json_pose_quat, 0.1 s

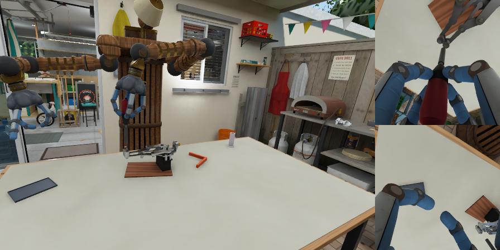R 524 -554 238, 0 27 -96, 26 93 26, 22, tips 0 -20 163, 146 0 158, 0 21 163, -146 0 157. L 661 -172 331, 4 -23 -97, -3 97 -23, 31, tips 0 27 177, 24 -1 176, -2 -24 176, -26 2 177. Base. Camera 1549 -221 540, -89 36 -27, 36 93 7
{"right": {"position": [0.524, -0.554, 0.238], "rotation": [0.018, -0.127, -0.983, -0.133], "gripper": 0.022, "thumb": [0.000, -0.020, 0.163], "index": [0.146, 0.000, 0.158], "middle": [0.000, 0.021, 0.163], "ring": [-0.146, 0.000, 0.157]}, "left": {"position": [0.661, -0.172, 0.331], "rotation": [0.017, -0.018, 0.993, -0.115], "gripper": 0.031, "thumb": [0.000, 0.027, 0.177], "index": [0.024, -0.001, 0.176], "middle": [-0.002, -0.024, 0.176], "ring": [-0.026, 0.002, 0.177]}, "base": [0.000, 0.000, 0.000]}

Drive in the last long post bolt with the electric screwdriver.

{"right": {"position": [0.523, -0.555, 0.238], "index": [0.145, 0.000, 0.158], "middle": [0.000, 0.020, 0.163], "ring": [-0.147, 0.000, 0.157]}, "left": {"position": [0.650, -0.176, 0.328], "rotation": [0.018, -0.018, 0.994, -0.105], "gripper": 0.016, "thumb": [0.000, 0.004, 0.163], "index": [-0.005, 0.000, 0.157], "middle": [-0.001, 0.004, 0.159], "ring": [0.005, 0.000, 0.158]}}
